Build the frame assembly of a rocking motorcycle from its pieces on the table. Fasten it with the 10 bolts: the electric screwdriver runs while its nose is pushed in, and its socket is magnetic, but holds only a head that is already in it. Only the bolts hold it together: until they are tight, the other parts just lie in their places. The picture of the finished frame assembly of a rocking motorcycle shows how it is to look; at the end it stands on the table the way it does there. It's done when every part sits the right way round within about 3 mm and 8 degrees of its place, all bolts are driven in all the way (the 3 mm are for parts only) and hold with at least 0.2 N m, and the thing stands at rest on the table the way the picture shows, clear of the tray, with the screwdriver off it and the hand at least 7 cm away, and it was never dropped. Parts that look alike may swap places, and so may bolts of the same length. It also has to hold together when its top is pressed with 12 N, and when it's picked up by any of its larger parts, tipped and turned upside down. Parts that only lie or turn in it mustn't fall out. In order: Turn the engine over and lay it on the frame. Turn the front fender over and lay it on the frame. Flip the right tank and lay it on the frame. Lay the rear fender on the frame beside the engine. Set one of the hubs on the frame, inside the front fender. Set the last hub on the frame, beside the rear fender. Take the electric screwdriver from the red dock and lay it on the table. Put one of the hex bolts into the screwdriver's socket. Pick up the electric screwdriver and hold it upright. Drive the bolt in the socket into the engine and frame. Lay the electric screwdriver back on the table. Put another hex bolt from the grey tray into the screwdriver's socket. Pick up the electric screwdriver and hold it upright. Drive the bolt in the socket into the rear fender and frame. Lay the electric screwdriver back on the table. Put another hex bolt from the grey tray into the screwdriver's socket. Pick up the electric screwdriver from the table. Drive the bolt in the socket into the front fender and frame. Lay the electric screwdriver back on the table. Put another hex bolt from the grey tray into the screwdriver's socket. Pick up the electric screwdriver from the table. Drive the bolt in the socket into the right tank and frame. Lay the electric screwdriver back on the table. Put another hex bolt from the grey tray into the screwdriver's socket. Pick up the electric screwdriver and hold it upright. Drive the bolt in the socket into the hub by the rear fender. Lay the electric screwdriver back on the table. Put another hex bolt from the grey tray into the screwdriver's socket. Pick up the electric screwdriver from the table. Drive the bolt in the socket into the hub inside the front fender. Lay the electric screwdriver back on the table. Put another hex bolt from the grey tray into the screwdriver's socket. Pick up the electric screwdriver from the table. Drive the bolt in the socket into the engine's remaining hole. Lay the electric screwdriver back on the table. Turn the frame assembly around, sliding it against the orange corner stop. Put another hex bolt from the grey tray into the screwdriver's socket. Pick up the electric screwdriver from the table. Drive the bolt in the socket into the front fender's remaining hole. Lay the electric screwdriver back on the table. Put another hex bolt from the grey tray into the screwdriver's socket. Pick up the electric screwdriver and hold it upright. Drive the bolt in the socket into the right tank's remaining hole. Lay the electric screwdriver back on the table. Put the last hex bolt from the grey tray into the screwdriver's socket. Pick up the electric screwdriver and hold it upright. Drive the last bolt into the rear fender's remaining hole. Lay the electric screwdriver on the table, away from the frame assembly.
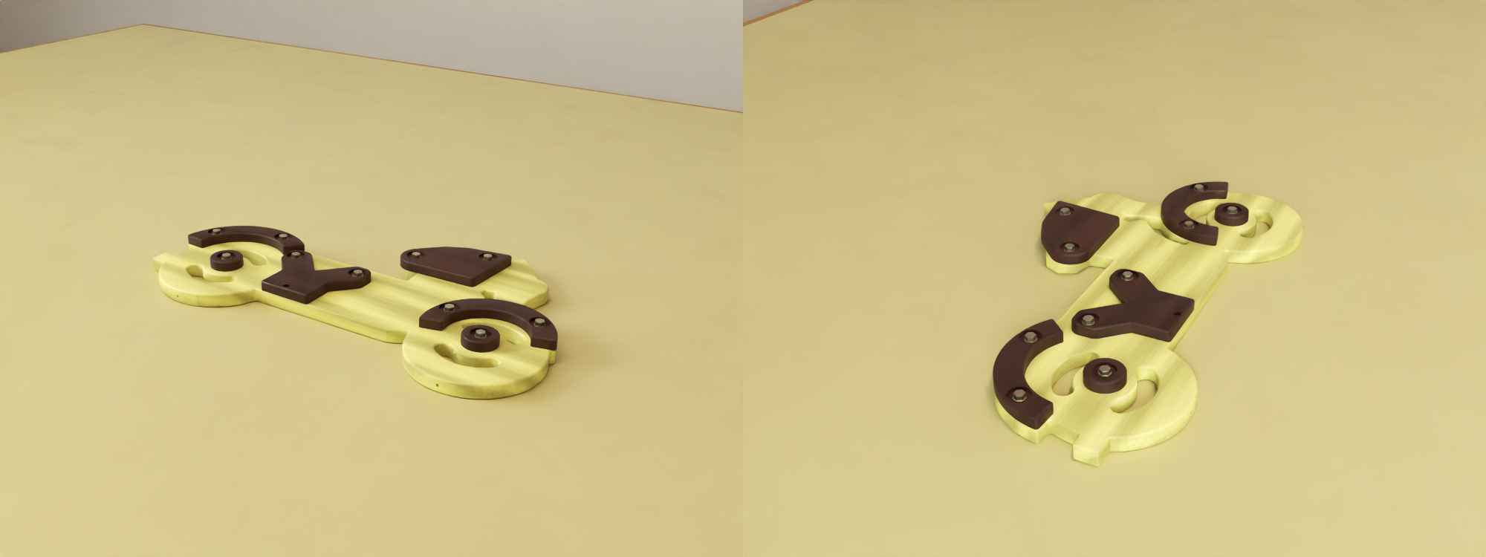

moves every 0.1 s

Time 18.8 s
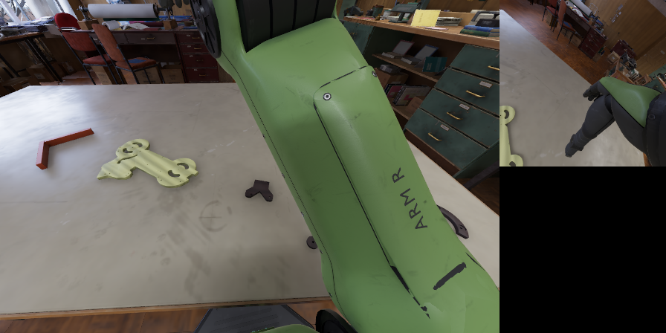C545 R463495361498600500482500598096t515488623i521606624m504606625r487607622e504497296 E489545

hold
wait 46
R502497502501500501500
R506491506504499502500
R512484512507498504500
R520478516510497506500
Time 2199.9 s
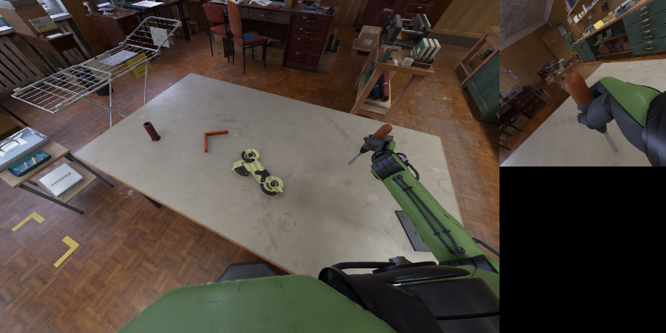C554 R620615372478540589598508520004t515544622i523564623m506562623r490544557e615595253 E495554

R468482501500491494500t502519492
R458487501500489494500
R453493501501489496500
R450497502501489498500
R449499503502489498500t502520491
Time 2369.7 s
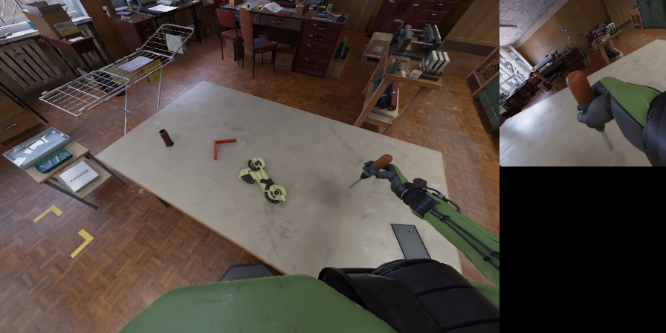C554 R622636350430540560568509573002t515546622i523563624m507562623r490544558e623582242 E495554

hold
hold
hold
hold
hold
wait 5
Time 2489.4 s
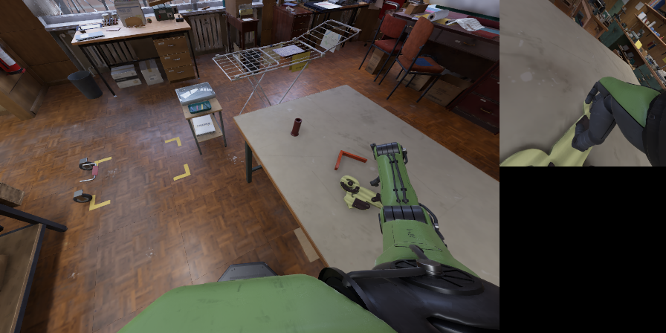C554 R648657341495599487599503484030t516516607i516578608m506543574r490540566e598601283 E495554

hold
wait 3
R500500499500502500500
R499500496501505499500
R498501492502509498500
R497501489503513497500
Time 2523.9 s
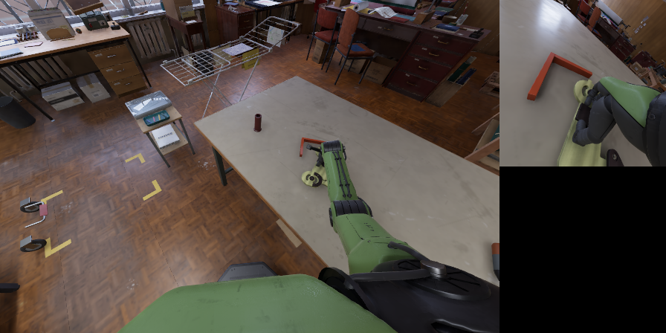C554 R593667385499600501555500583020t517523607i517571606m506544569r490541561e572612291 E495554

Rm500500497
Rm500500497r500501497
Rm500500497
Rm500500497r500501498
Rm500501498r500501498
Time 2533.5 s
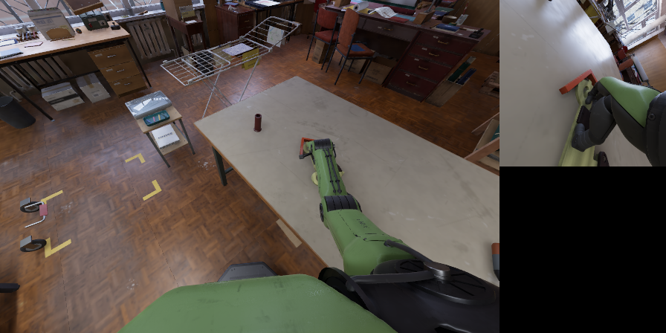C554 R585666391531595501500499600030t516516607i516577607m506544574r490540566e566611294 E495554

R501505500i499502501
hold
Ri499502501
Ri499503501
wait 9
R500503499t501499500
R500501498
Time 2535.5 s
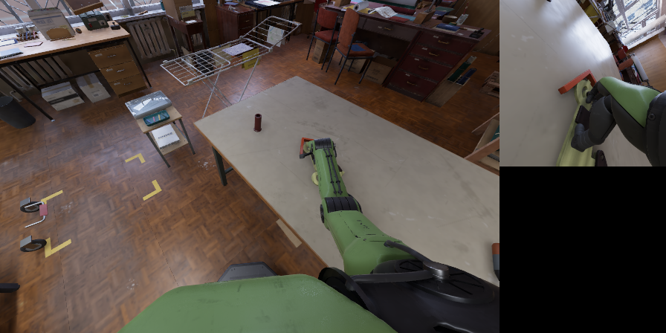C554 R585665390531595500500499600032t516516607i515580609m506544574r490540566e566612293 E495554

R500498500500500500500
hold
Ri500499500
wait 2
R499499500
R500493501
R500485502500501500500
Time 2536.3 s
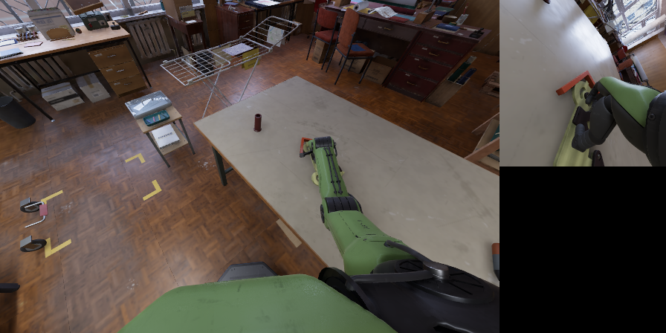C554 R585663390531595500500499600030t516516607i516578608m506544574r490540566e566612293 E495554

R501477502500501499500
R500474501
R500481500500500499500
hold
hold
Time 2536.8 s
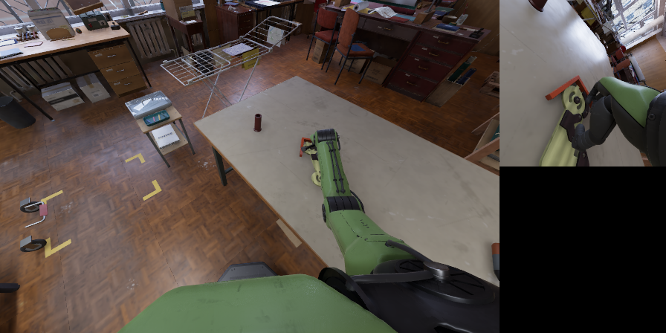C554 R585654391532595500501499600030t516516607i516578608m506544574r490540566e567611294 E495554

hold
hold
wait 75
Rt500503499i500497504
Rt501513494i500488513
Rt502521486i500478516
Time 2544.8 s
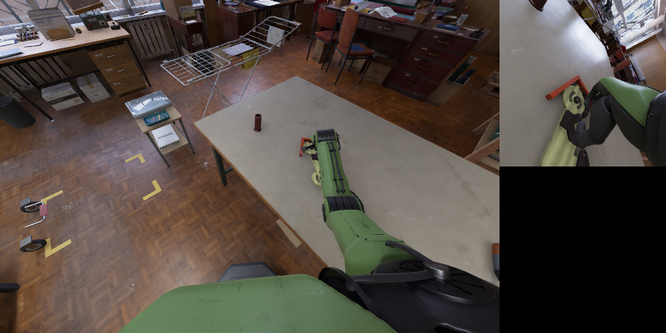C554 R585654391532595500501499600019t516524604i515572618m506544574r490540566e567611294 E495554

Rt503523480i501477512
Rt503515482i502482503
Rt503507488
Ri501493498
Rt501501496
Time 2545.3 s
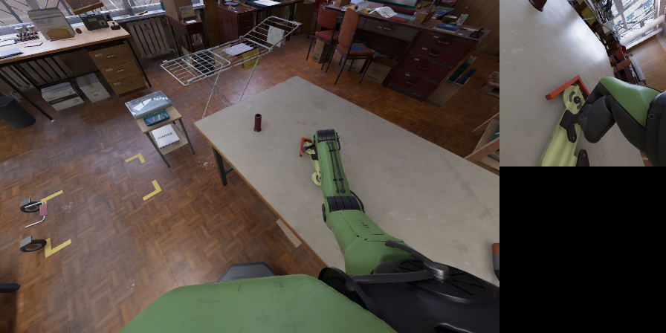C554 R585654391532595500501499600000t520543583i518546624m506544574r490540566e567611294 E495554

hold
hold
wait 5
R495499499501500501500
R485498497502500503500
R474499494502501505500
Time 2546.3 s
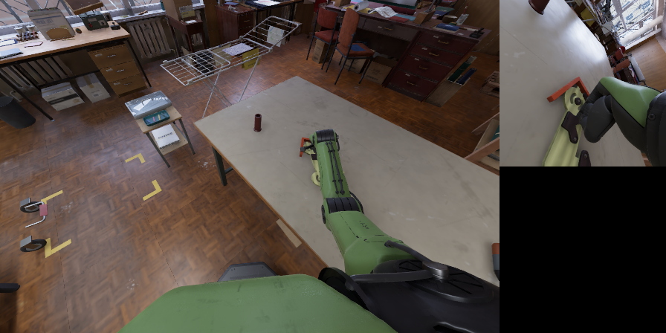C554 R583654390531595502501498600000t521543581i517546624m506544574r490540566e567612293 E495554

R464500491503501507500
R458500488504501509500
R456499485504502510500
R456498483504502511500
R456499482503502512500
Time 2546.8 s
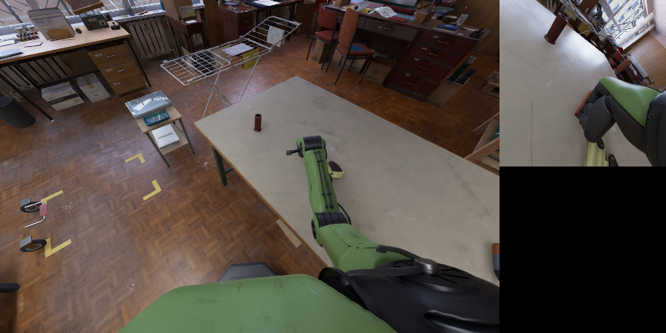C554 R562653384515599508504492600000t521543581i517546624m506544574r490540566e560620284 E495554

R461499482502502511500
R468498483502502510500
R478499488501502507500
R489499494
R496500499500500501500
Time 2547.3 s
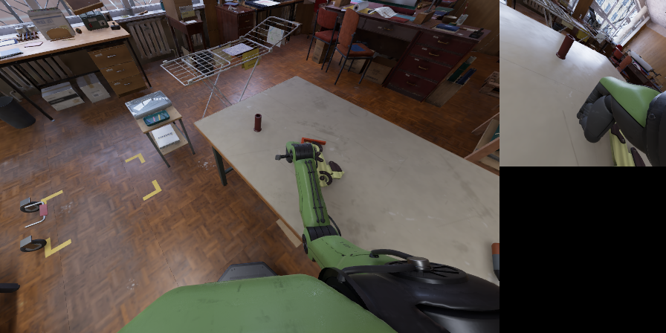C554 R548653377501599510509490599000t521543580i517546624m506544574r490540566e554625277 E495554

hold
hold
hold
hold
B500500501
R497500501 B500500508
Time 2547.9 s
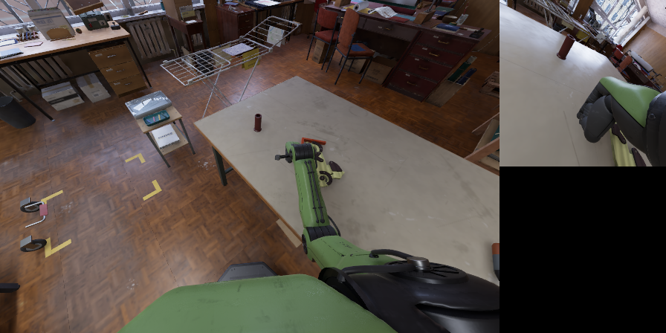C554 R547653376501599510509490599000t521543580i517546624m506544574r490540566e554625277 E495554

R491500503500498500500 B500500519
R481499506500495501500 B500500534
R473499507500494501500 B500500546
R469500507500493501500 B500500557
R471500507500493501500 B500500565
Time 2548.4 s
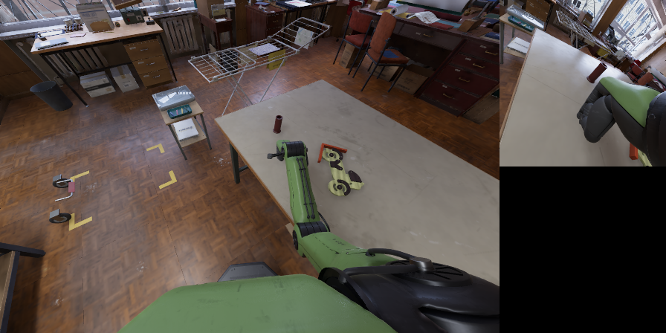C554 R536653379498599510500490599000t521544580i517546624m506544574r490540566e548624278 E495554

R475500505500494501500 B500500573
R479500503500496501500 B500500577
R484500503500497501500 B500500579
R490500502500498500500 B500500579
B500500576
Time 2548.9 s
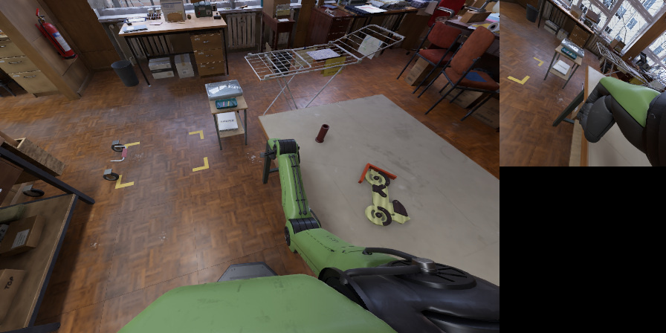C554 R528653381496599509493490599000t521544580i517546624m506544574r490540566e543623281 E495554

R501500499 B500500572
R507500498500502500500 B500500564
R513500497500503500500 B500500554
R519500496500505499500 B500500543
R525499495500505499500 B500500531
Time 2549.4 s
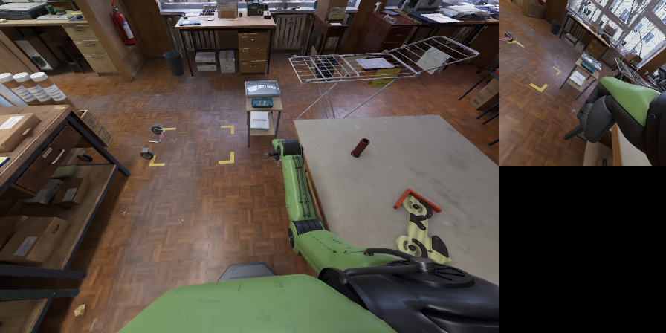C554 R534653380498600510498490600000t521544580i517546624m506544574r490540566e545623280 E495554

R528500494500506499500 B500500517
R530500492500507499500 B499500505
R528500492500507499500 B495500500
R521499494501505499500 B488500499
R512500496 B481500499
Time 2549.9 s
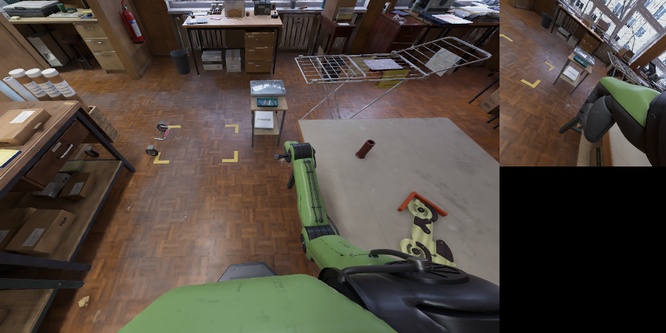C554 R547653376501599510508490599000t521544580i517546624m506544574r490540566e553625278 E495554

R505499497500501500500 B474500499
B467500500
R501499499500500500500 B460500500
B455500500
B449500499
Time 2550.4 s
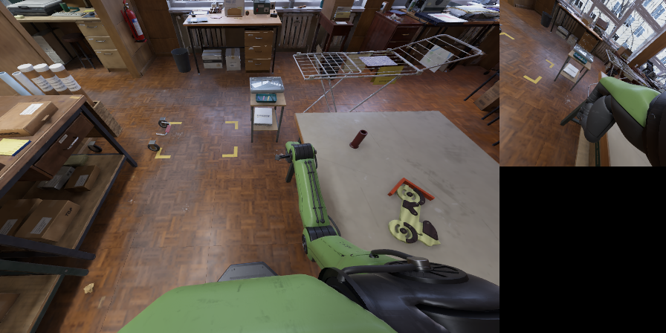C554 R547653376501599510509490599000t521544580i517546624m506544574r490540566e554625276 E495554

B445500500
B440500500
B436500500
B432500500
B429500500
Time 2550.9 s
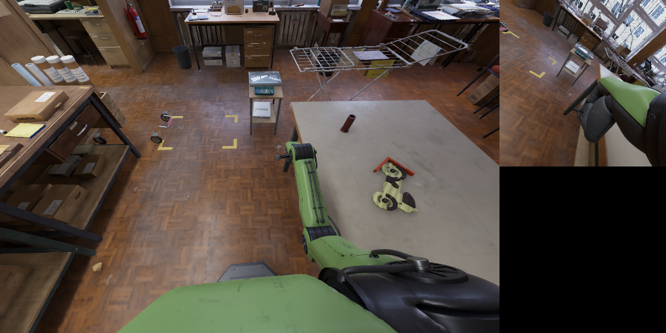C554 R547653376501599510509490599000t521544580i517546624m506544574r490540566e553625280 E495554

B427500500
B425500500
B425500500
B424500500
B424500500
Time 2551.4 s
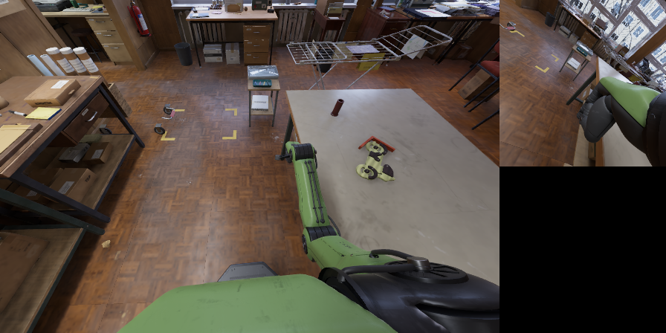C554 R547653376501599510509490599000t521544580i517546624m506544574r490540566e553625281 E495554

B425500500
B428500500
B429500500
B432500500
B435500500
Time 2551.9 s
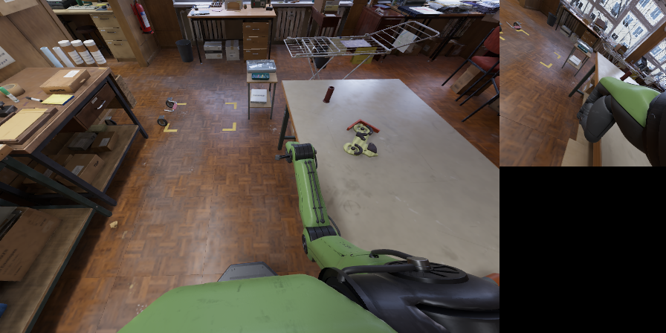C554 R547653377501599510509490599000t521544580i517546624m506544574r490540566e553625280 E495554

B440500500
B445500500
B450500500
B455500500
B461500500
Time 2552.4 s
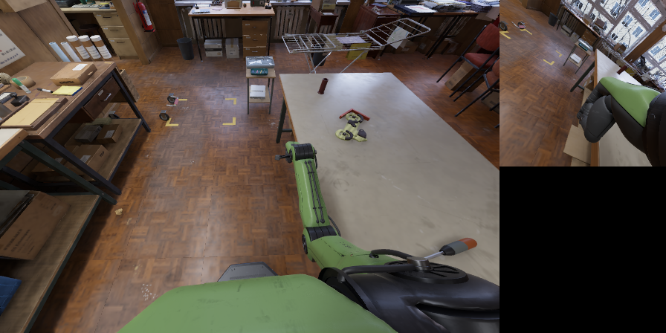C554 R547653377501599510509490599000t521544580i517546624m506544574r490540566e554625277 E495554

B467500500
B474500500
B481500500
B488500500
B494500500
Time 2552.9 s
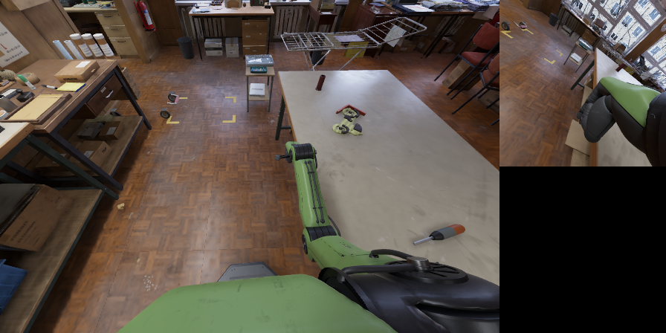C554 R547653377501599510509490599000t521544580i517546624m506544574r490540566e554625277 E495554

B498500497
R504500500500501500500 B500500490
R511500497500503499500 B501500480
R517500494500504499500 B501500471
R519501493500505499500 B500500463
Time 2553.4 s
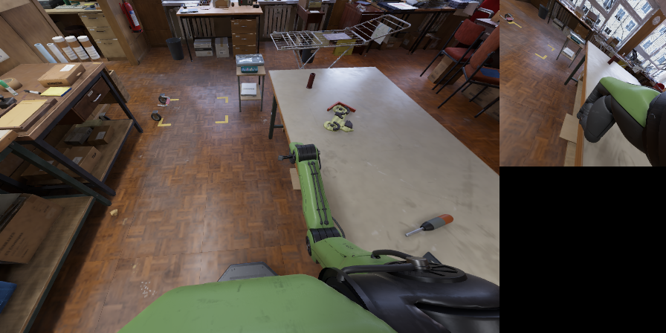C554 R552653375502599510513490599000t521544580i517546624m506544574r490540566e556625276 E495554

R520501493500505499500 B500500456
R518500492500505499500 B500500449
R518500493501504499500 B500500442
R517501493500504499500 B500500435
R516500493500504499500 B500500429
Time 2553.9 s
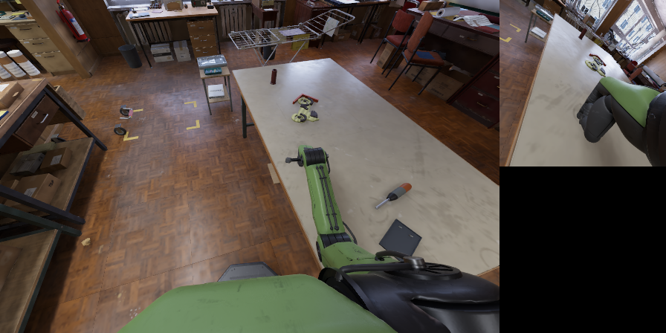C554 R562653371505599510521489597000t521544580i517546624m506544574r490540566e562625273 E495554

R514499494500503499500 B500500425
R512500495501503499500 B500500422
R510500495 B500500419
R508500496500502500500 B500500416
R508500497500502500500 B500500414
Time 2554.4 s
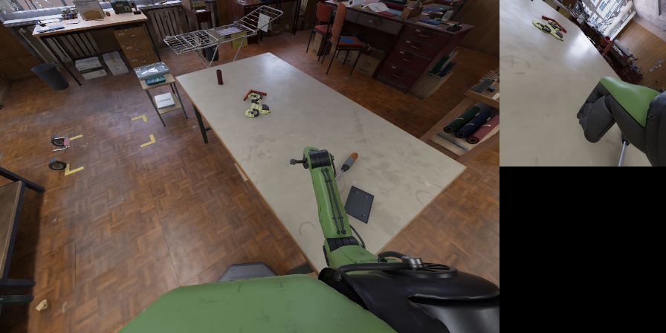C554 R567653369506599510525488596000t521544580i517546624m506544574r490540566e566625271 E495554

R506500497 B500500414
R504500498500501500500 B500500414
B500500415
R499500500500500500500 B500500417
R497499501500499500500 B500500420
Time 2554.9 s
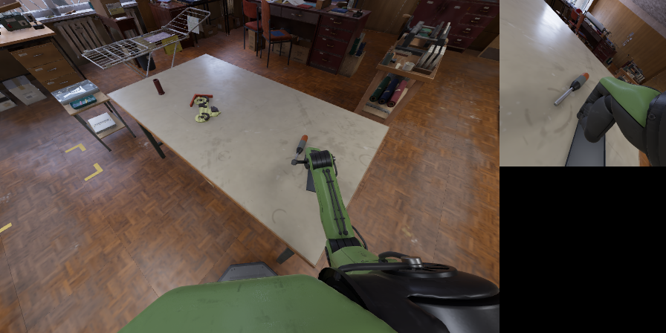C554 R568653369506599511526488596000t521544580i517546624m506544574r490540566e567625271 E495554

R495499503500498500500 B500500424
R492499504500498500500 B500500430
R490500504500498500500 B500500434
R489499505500497500500 B500500440
R488499506500497501500 B500500447
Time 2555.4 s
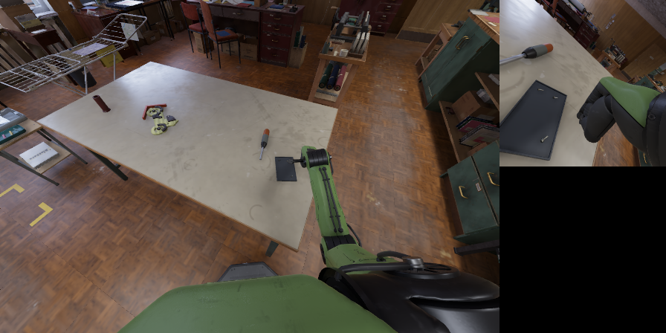C554 R564653371505599511522488597000t521544580i517546624m506544574r490540566e564625272 E495554

R486499506500497501500 B500500455
R484500506499496501500 B500500462
R482500507499496501500 B500500470
R481499507500495501500 B500500479
R481499507500495501500 B500500488
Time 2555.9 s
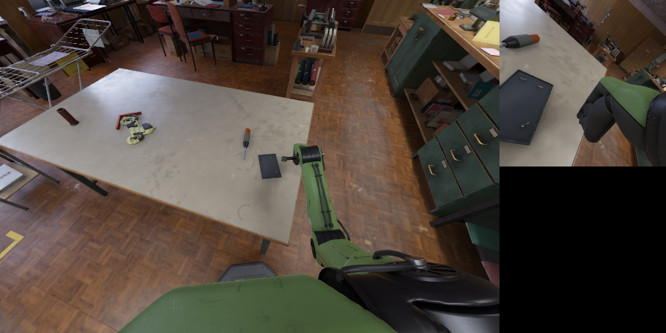C554 R555653374503599510515489598000t521544580i517546624m506544574r490540566e559625274 E495554

R480499507500495501500
R481500507500496501500
R486500504500497501500
R492500502500498500500
R495500501
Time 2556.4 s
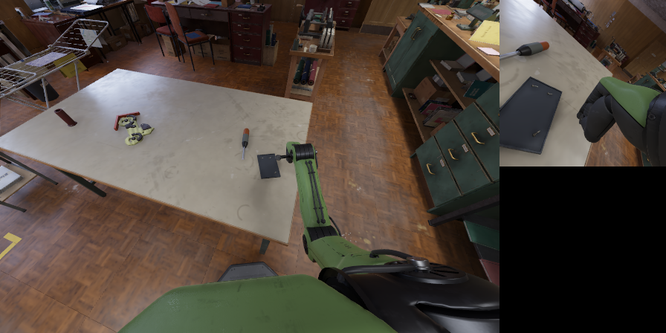C554 R548653376501599510510490599000t521544580i517546624m506544574r490540566e554625277 E495554

hold
R499500500500500500500
hold
R500499500
hold
R500500500
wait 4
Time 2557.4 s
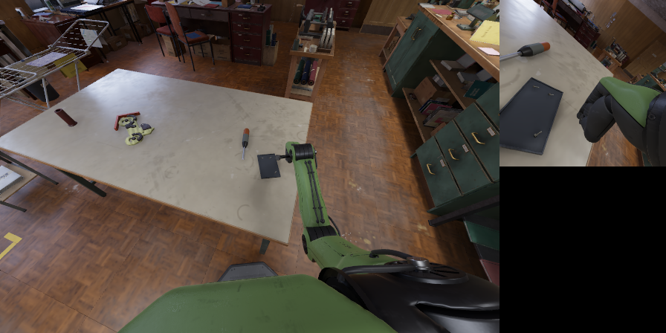C554 R547653376501599510509490599000t521544580i517546624m506544574r490540566e554625277 E495554

R496501493499502502500
R492502484498504505500
R487503475497506507500
R484503470496507509500
R486507475496506508500
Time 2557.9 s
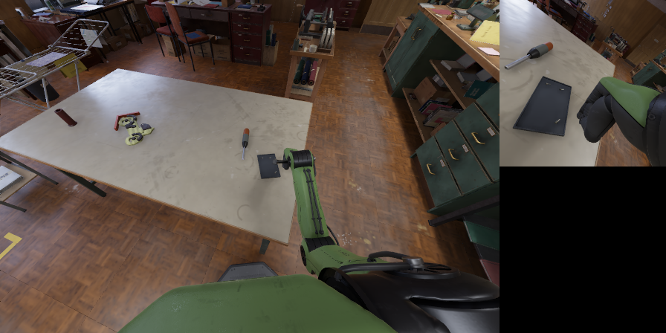C554 R543654367492599507517495598000t521544580i517546624m506544574r490540566e552628270 E495554

R491513485496504505500
R496512494
hold
hold
hold
hold
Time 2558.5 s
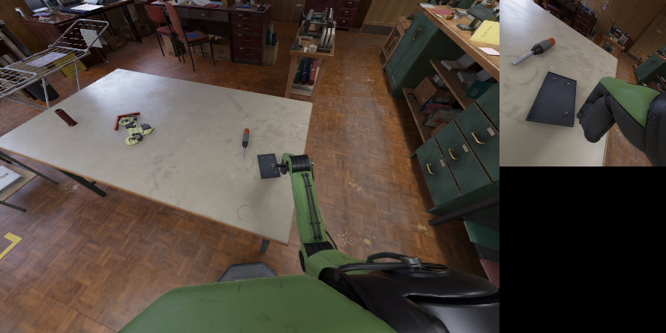C554 R540658363488599503521499598000t521544580i517546624m506544574r490540566e551629267 E495554

hold
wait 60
R498502500
R493508501500500501500
R490514502500499502500
R491516502
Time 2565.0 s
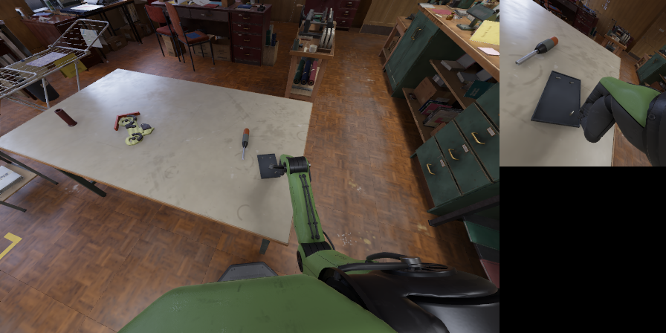C554 R537662364486599503520500598000t521544580i517546624m506544574r490540566e549629267 E495554

R494514501500499501500
R495508502
R494502503500498500500
R492500503500497500500
R492500503
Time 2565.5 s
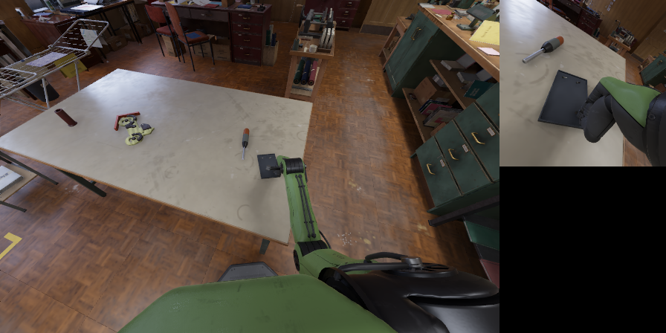C554 R535664365485599503517500599000t521544580i517546624m506544574r490540566e547629267 E495554

R494500504500498500500i500503501
R496498504
R497493503i499503501
R501487502i499502500
R507481502500501499500i500501500
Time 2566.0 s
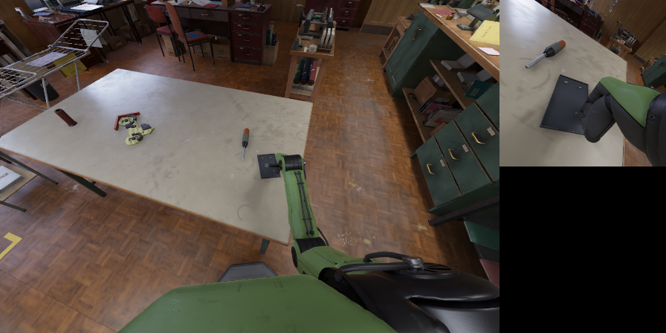C554 R533661366485599502516500599000t521544580i517548624m506544574r490540566e546628269 E495554

R511478503500501498500
R512479503500501498500i500498499
R510483502500501498500i500497499
R505490501
hold
